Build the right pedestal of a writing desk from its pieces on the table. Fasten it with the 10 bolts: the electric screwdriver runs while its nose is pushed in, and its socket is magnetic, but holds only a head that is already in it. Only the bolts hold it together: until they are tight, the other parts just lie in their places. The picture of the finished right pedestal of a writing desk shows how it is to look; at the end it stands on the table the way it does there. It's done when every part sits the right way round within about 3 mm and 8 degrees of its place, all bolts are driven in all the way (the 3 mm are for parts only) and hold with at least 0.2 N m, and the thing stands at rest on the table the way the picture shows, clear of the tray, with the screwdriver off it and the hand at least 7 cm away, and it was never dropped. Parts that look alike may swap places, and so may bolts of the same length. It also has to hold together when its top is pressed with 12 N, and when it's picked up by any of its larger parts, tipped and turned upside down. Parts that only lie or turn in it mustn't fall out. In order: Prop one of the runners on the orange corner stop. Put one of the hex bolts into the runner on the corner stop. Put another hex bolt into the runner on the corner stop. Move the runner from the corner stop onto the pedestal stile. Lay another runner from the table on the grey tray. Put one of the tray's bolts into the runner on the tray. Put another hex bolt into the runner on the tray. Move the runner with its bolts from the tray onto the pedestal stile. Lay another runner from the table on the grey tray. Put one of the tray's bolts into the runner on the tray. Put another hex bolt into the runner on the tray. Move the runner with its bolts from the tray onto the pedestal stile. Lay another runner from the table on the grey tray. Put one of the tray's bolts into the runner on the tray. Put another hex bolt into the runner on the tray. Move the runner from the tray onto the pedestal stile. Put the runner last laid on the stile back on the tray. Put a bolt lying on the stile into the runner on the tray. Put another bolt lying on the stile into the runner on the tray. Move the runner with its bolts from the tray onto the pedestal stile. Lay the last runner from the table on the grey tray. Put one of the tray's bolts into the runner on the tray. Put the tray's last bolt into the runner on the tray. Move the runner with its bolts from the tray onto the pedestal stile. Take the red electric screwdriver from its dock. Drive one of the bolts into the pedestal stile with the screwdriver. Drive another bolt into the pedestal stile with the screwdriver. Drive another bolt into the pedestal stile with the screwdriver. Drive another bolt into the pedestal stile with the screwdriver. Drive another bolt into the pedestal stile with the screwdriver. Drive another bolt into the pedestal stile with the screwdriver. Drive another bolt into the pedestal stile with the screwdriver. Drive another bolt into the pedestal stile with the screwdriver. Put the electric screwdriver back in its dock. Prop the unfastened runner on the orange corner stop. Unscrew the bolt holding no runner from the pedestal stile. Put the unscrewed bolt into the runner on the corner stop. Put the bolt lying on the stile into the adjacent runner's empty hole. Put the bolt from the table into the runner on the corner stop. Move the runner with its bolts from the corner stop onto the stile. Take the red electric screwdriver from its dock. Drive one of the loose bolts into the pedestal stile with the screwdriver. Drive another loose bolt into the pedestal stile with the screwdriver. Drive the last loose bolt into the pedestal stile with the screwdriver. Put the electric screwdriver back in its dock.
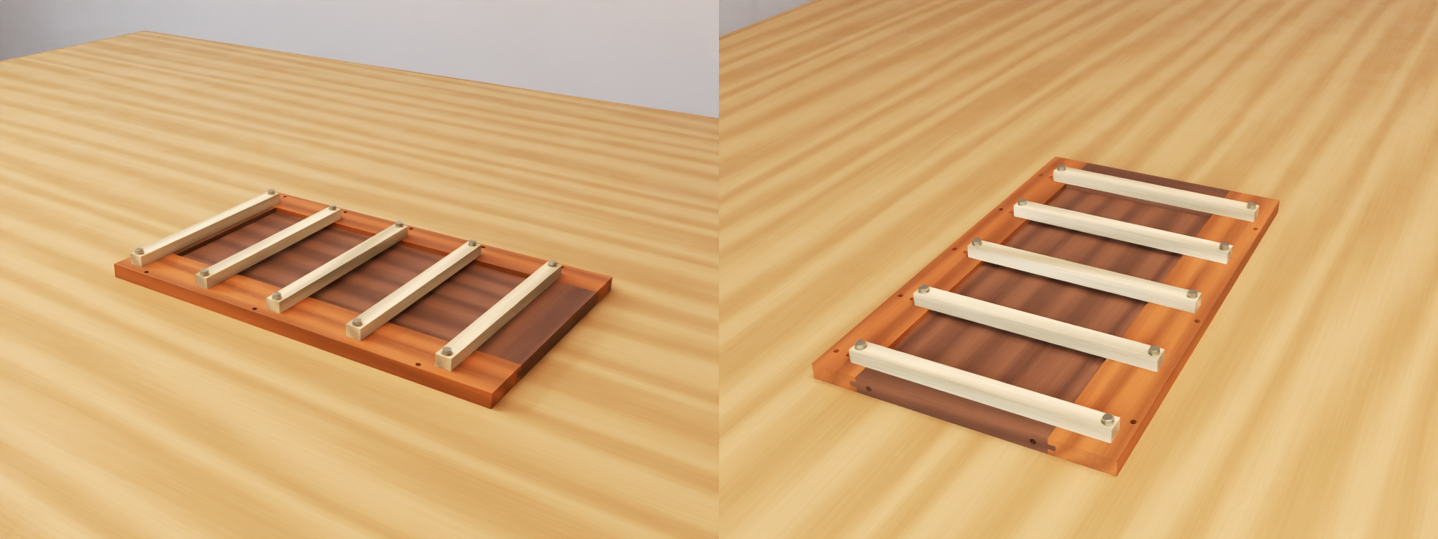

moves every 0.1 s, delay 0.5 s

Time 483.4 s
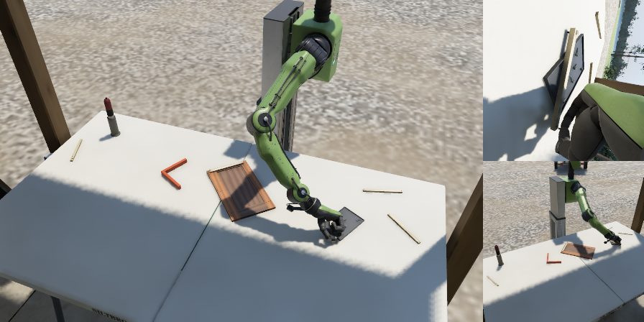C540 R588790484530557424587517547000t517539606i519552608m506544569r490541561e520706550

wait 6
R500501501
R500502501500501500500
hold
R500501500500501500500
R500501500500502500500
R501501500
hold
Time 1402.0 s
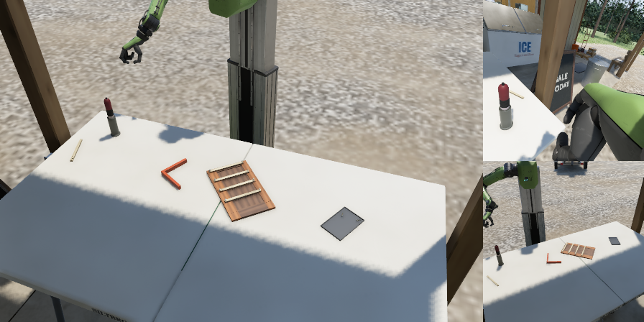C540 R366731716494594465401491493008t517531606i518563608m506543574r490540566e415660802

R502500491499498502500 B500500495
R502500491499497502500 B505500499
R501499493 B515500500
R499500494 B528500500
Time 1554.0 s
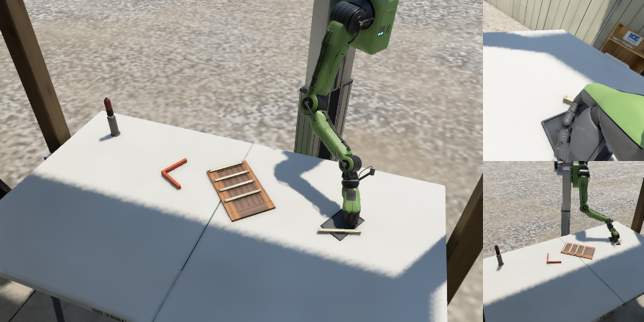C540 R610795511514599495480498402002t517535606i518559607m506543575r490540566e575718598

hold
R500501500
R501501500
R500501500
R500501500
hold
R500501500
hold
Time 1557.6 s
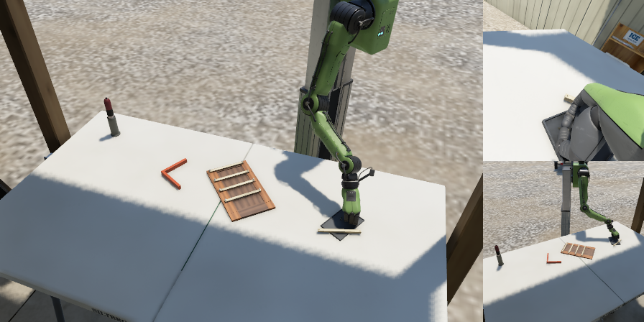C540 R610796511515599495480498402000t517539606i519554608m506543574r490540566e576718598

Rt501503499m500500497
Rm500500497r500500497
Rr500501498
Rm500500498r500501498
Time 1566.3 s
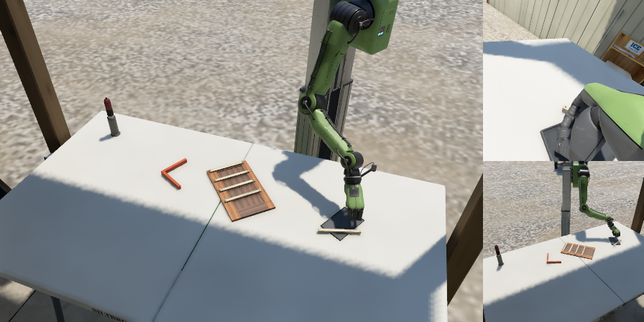C540 R613789509512599491490492401000t518540606i519552608m507543569r490541561e574717598

R516490490491486505500
R515490490491487506500
R514490491492489506500t499502498
R512492493493491504500
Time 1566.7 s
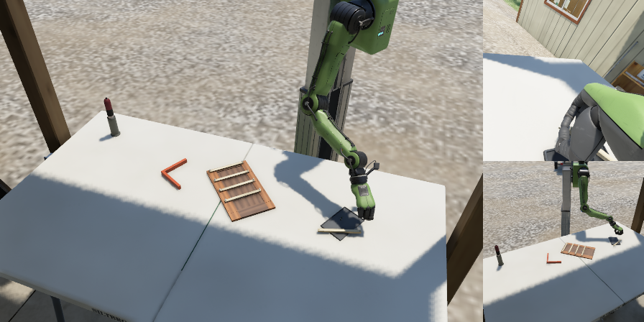C540 R620784504507598482513481403000t518540606i519552608m507543569r490541561e576717597

R509494495495493503500
R505497497497496502500
hold
R500500500
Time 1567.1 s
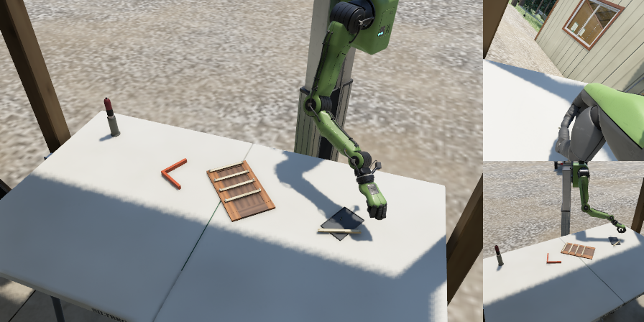C540 R626780499503596471533471410000t518540606i519552608m507543569r490541561e579718595

hold
hold
Rt501503499
B500500499
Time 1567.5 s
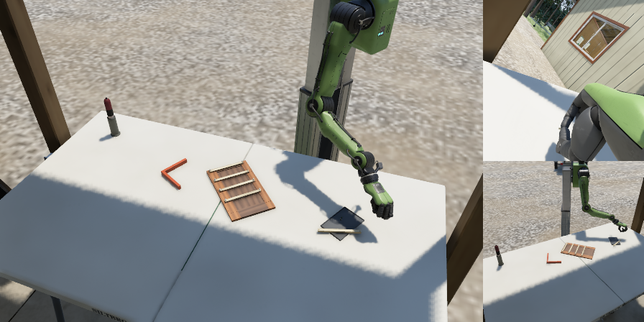C540 R629778498503594466540468414000t517539606i519552608m507543569r490541561e580718595

R498500500 B501500496
R494500500500501500500 B502500491
R492500499 B504500487
R491500500500501500500 B504500485
R492500500500501500500 B505500483
R493499500500501500500 B505500481
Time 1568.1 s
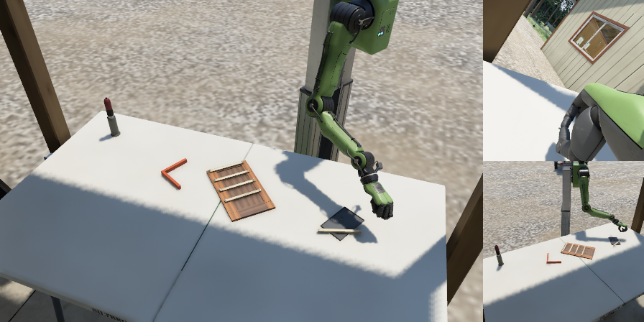C540 R628778497502594466540468414000t517539606i519552608m507543569r490541561e580718595

R494499500500501500500 B506500479
R495500500 B506500478
R497500500500501500500 B506500478
B506500479
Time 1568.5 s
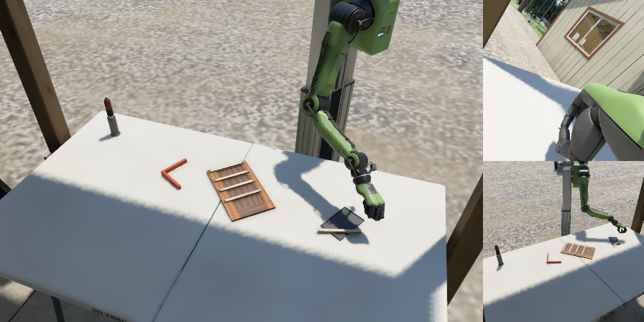C540 R618778496500594466534468412000t517539606i519552608m507543569r490541561e575717596

R501499500500500500500 B506500480
R502500500 B505500482
R504500500 B504500484
R505500500500499500500 B504500487
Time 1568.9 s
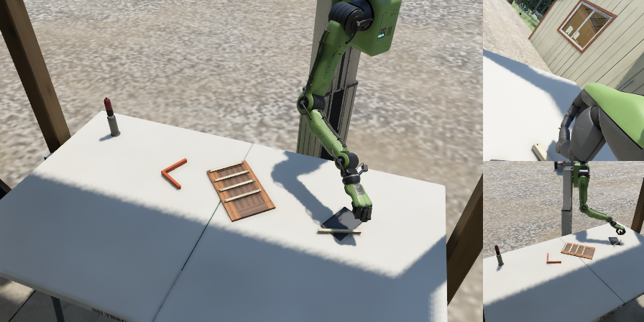C540 R607778495498594466527468409000t517539606i519552608m507543569r490541561e571717597

R506500499 B503500490
R507500498500499500500 B502500494
R509500499500499500500
R509499499500498500500
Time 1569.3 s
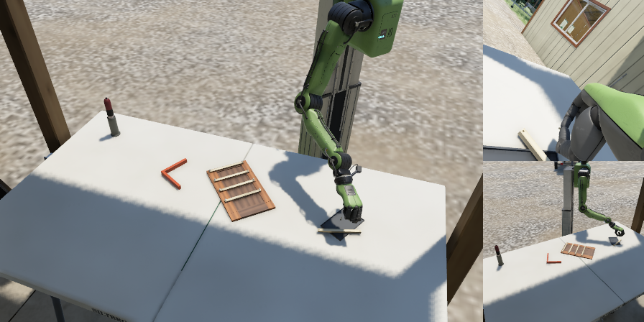C540 R599778494496594466522468408000t517539606i519552608m507543569r490541561e569717598

R507499499
R504500499
R503501500
R501500500
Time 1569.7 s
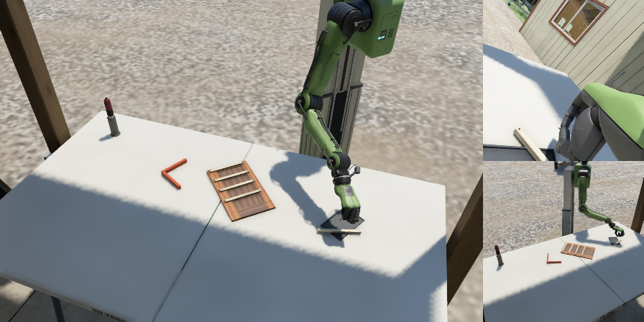C540 R599778493496594466522468408000t517539606i519552608m507543569r490541561e571718598

hold
hold
hold
hold
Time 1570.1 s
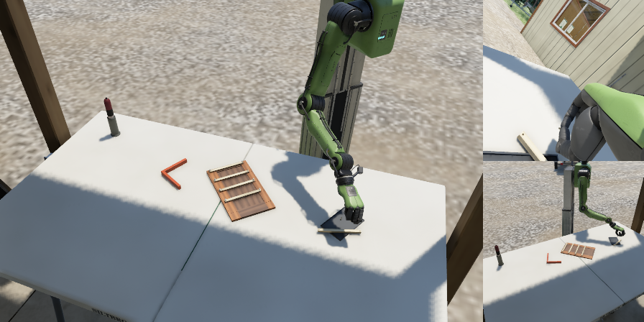C540 R602778493496594466523468408000t517539606i519552608m507543569r490541561e572718598

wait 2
R501500500500499502500
R502501500499497504500
R503503500498494507500
R504505500498492510500
R506505500498490512500
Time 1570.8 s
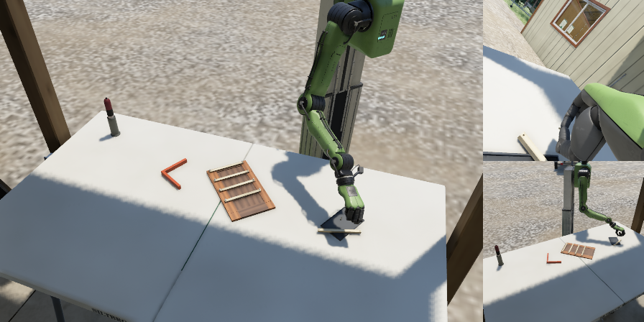C540 R602778493496594466523468408000t517539606i519552608m507543569r490541561e572718598

R506505501497489513500
R506505501497489513500
R506505500497489513500
R507505500497489513500
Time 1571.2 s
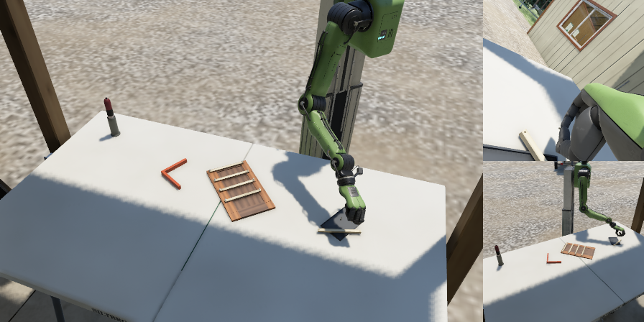C540 R603779493490593464534469411000t517539606i519552608m507543569r490541561e574718597

R506506501497489514500
R506506501497488514500
R506506501497489514500
R506506501498489513500
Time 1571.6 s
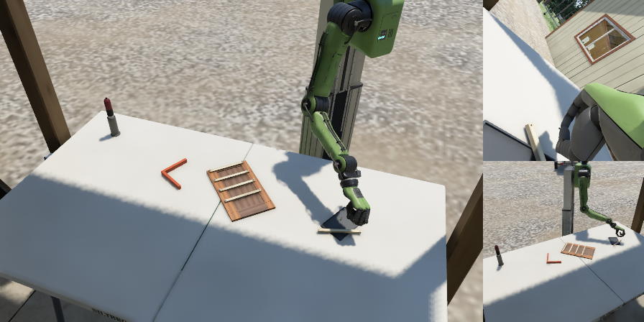C540 R605781493479588457554474420000t517539606i519552608m507543569r490541561e577719597

R507505501497489513500
R506506502497489513500
R506506502497489514500
R506506501497489514500
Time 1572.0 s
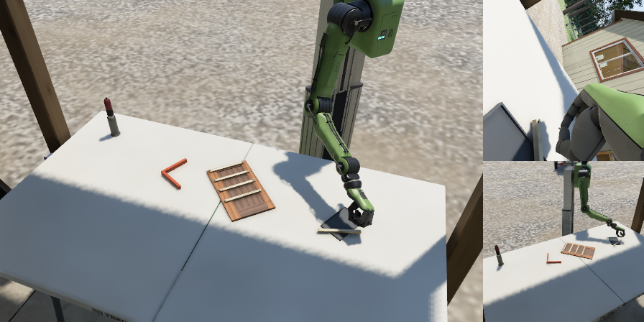C540 R607784493469580449571484432000t517539606i519552608m507543569r490541561e581720597

R507506501497489514500
R507506501498490513500
R506505501498491511500
R504504501498492509500
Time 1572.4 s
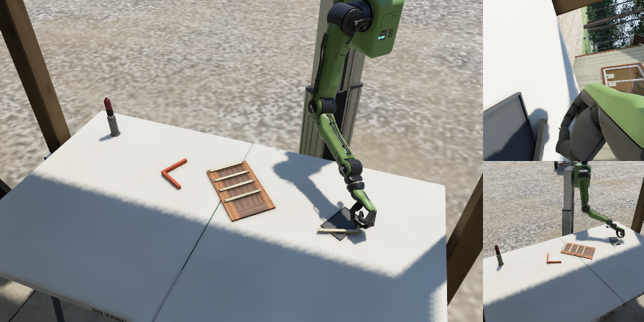C540 R610786493463571439584497446000t517539606i519552608m507543569r490541561e584721597

R503503501498494507500
hold
R501500501500499501500
hold
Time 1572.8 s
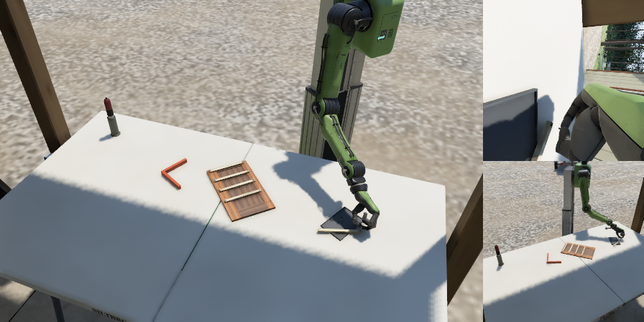C540 R612788493460562432590511458000t517539606i519552608m507543569r490541561e587721597

hold
hold
hold
hold
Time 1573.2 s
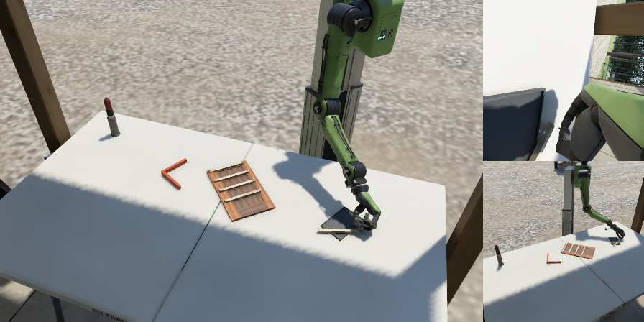C540 R613789493461557428592518464000t517539606i519552608m507543569r490541561e588722597

hold
hold
Rt501503499
hold
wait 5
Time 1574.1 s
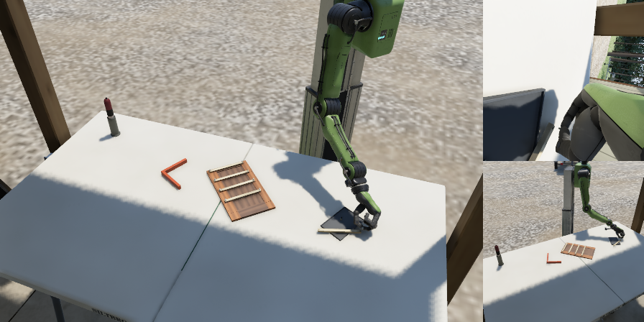C540 R613789493461557428592518464000t517539606i519552608m507543569r490541561e588722597

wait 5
R499502500
R497503500500500501500
R497504501
R499504501
R500503501
hold
R500501500
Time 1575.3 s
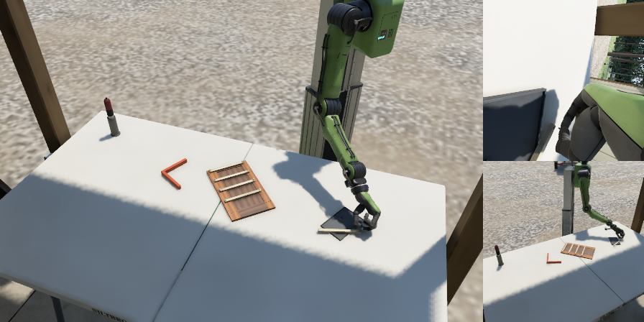C540 R612789493460557428591518464000t517539606i519552608m507543569r490541561e588722597

hold
hold
R500501499
hold
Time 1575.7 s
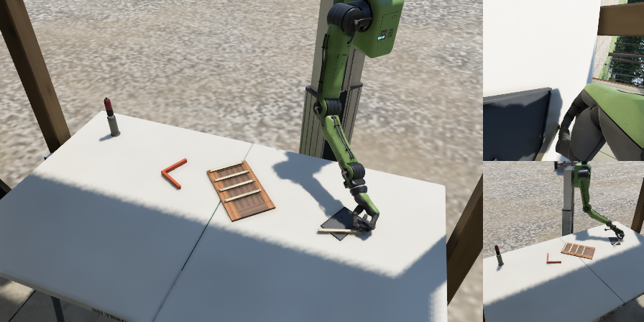C540 R612791494460557428591518464000t517539606i519552608m507543569r490541561e588721597

hold
hold
hold
hold
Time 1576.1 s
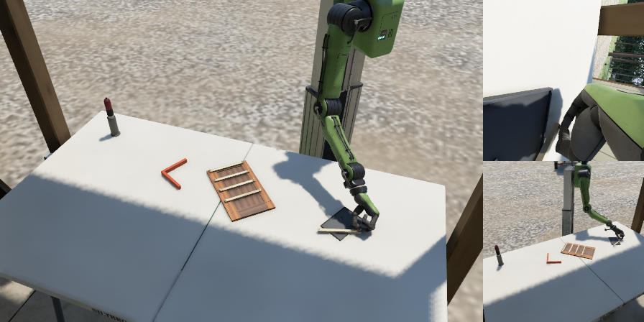C540 R612791493460557428591518464000t517539606i519552608m507543569r490541561e589721596

hold
hold
hold
hold
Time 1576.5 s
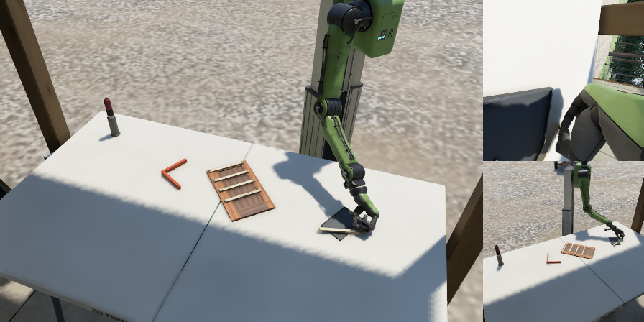C540 R612791493460557428591518464000t517539606i519552608m507543569r490541561e589721596

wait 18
R500499500
R500498500
hold
R501499500
R501500499
hold
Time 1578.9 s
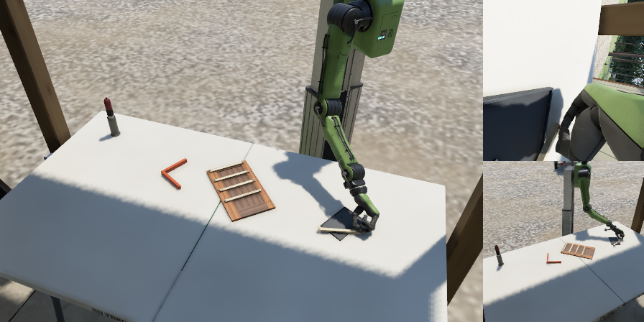C540 R612791493460557428591518464000t517539606i519552608m507543569r490541561e589721596

R501501500
R501501500
R500501499
R499500499
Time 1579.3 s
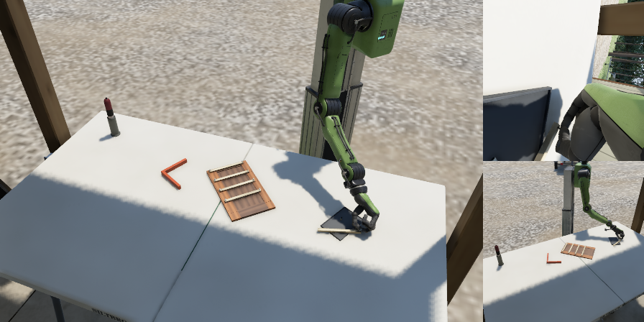C540 R612791493460557428591518464000t517539606i519552608m507543569r490541561e589721596

hold
R500500500
hold
hold
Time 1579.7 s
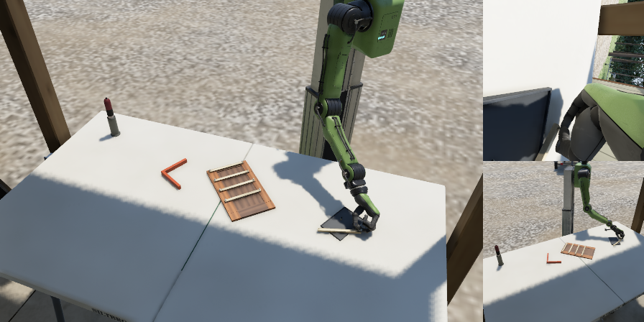C540 R612791493460557428591518464000t517539606i519552608m507543569r490541561e589721596

hold
hold
hold
hold
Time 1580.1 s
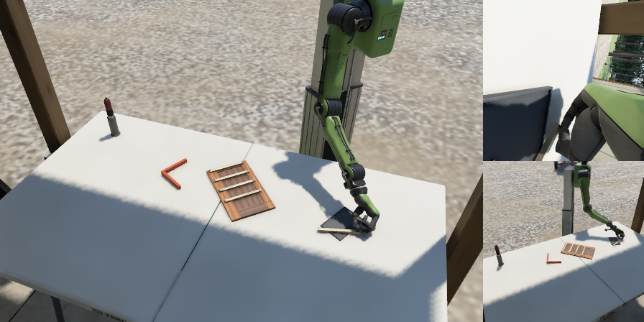C540 R612791493460557428591518464000t517539606i519552608m507543569r490541561e589721595

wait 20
R500500500498499499500
R500500501496498499500
R500501502494497499500
R500500501493497499500
R499500501493497499500
R499500501493497499500
R500501501493497499500
R500501501493497499500
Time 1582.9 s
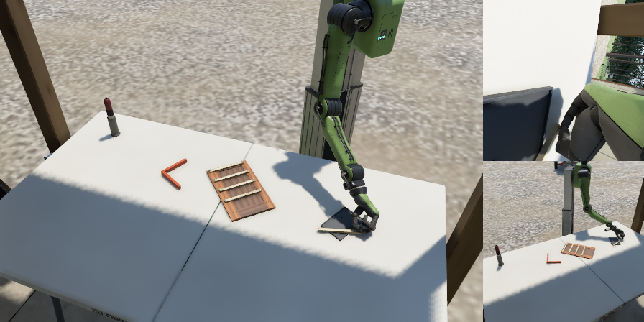C540 R612791493462554425592516465000t517539606i519552608m507543569r490541561e589721596

R500501501493497499500
R500500502494498499500
R500500502494498498500
R500501501494498498500
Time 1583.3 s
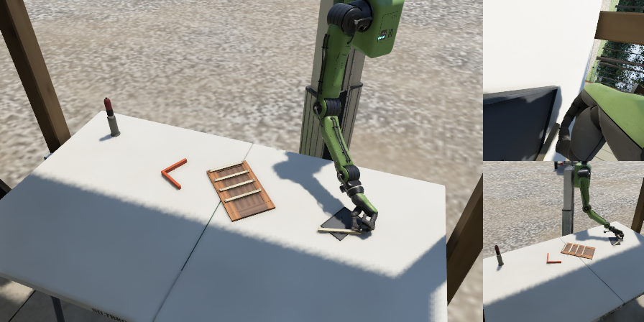C540 R612791493467546418594511468000t517539606i519552608m507543569r490541561e588722597

hold
R500500500
hold
hold
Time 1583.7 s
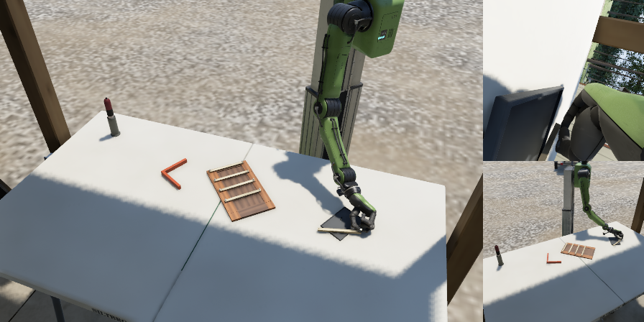C540 R612790493471538412595506471000t517539606i519552608m507543569r490541561e589722597

hold
hold
hold
hold
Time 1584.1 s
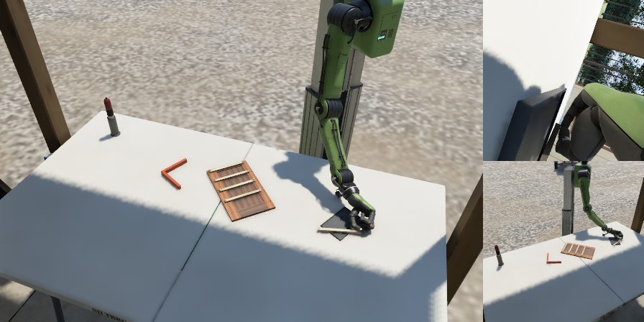C540 R612791493472535410596503472000t517539606i519552608m507543569r490541561e589721596

hold
hold
hold
hold
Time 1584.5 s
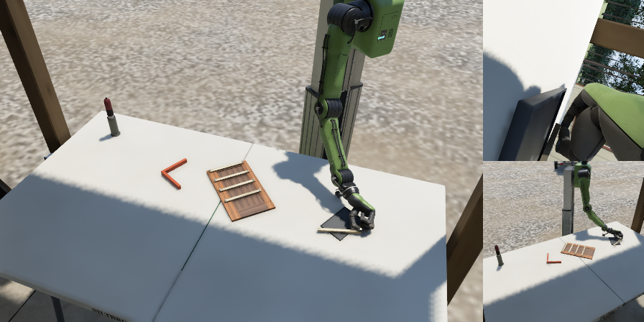C540 R612791494472535411596503471000t517539606i519552608m507543569r490541561e589721596

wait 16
Rt500501499i500499499
Rt500499500i500499500
Rt500498500i500502500
Rt500497500i500503500
Rt500498500
Rt501500500
Rt500501500
hold
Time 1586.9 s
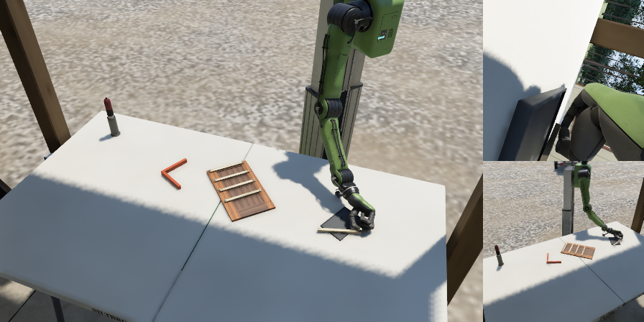C540 R612791494472535411596503471000t517539606i519552608m507543569r490541561e589721596

Ri500502500m500500501r500500501
Ri499502500m500500502r500499503
R500500501m500500504r500499504
Rm500500502
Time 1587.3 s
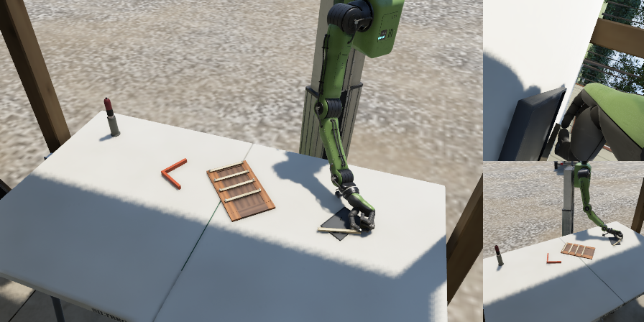C540 R612791494472535411596503471000t518537606i519555608m507543569r490541561e589721596

R500499501t500498500i500502500m500500502r500500502
R500499501m500500502
Rt500498500r500500501
hold
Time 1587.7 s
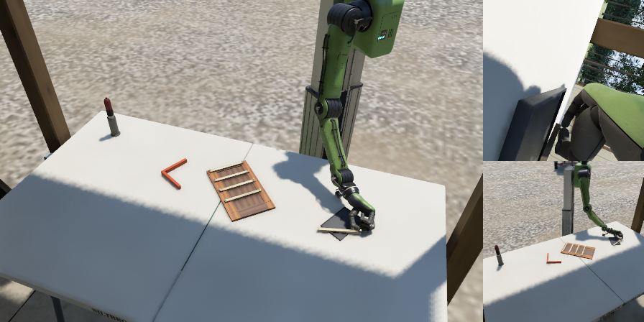C540 R612791494472535411596503471000t517538606i519557608m507543570r490540563e589721596

Rt500497500i499502499
R500499500
R500497502t500498500i500501500
R500494504m500500501
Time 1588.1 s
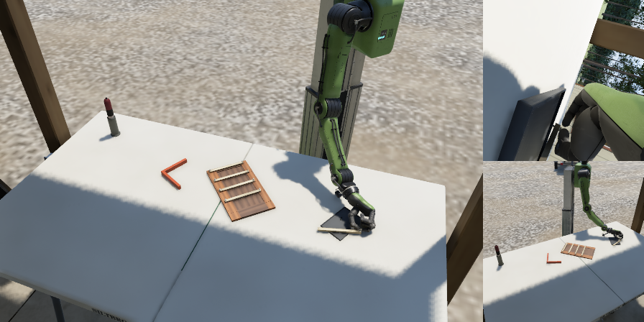C540 R612790494472535411596503472000t517536606i518559608m507543573r490540565e589722597

R499489506500499500500
R499482506500499500500
R500483506
hold
R500498500500500500500
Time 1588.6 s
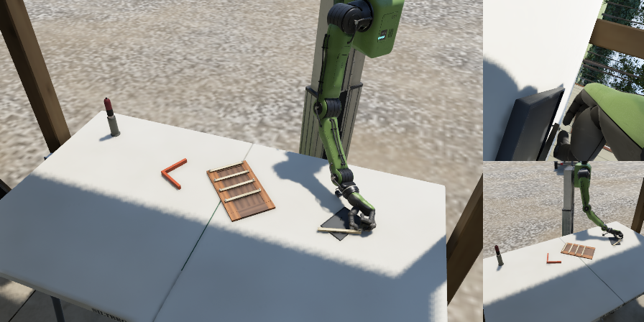C540 R612790494472535410596503472004t517533606i518560608m507543574r490540566e588722597

R500500499
hold
hold
hold
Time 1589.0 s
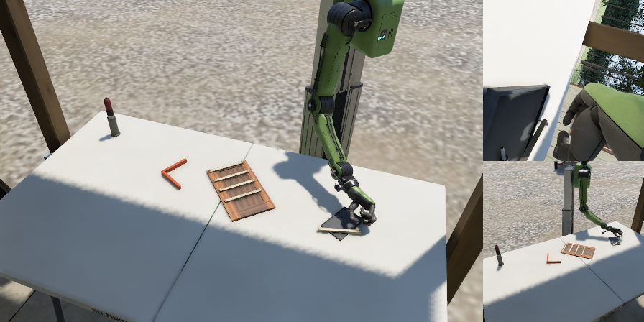C540 R612783497474536410596503473004t517533606i518560608m507543574r490540566e582723604

hold
hold
hold
hold
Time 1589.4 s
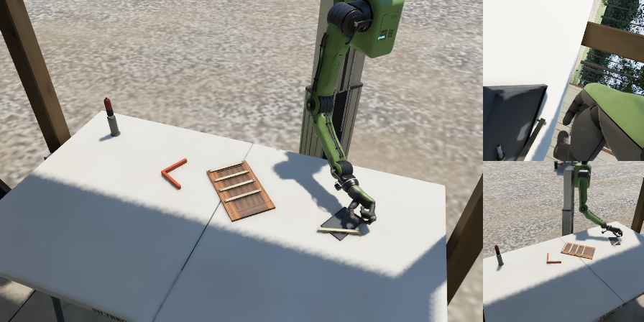C540 R612783497474536410596503473004t517533606i518560608m507543574r490540566e582723604

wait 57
R501499500500500499500
R505496501499500497500
R509493503498500495500t500501500i500499500
R514488504498499492500
R517485504497499489500
R519484504497499488500t500503499i500497499m500500498r500500499
R518486504498499489500t500501500i500499500m500501500r500500501
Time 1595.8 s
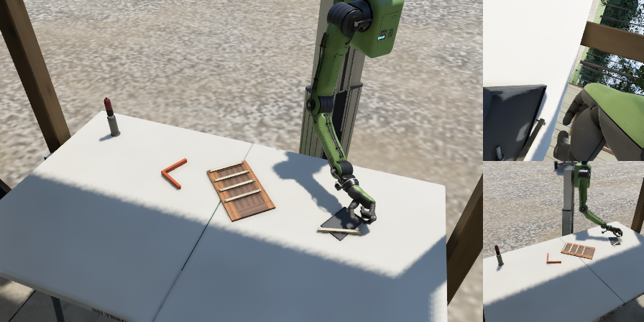C540 R613783497475536410596501473004t517533606i518560608m507543574r490540566e583723605

R514489504499500492500
R509493503499500495500i500501500r500500501
R504497502
R501499501499500499500
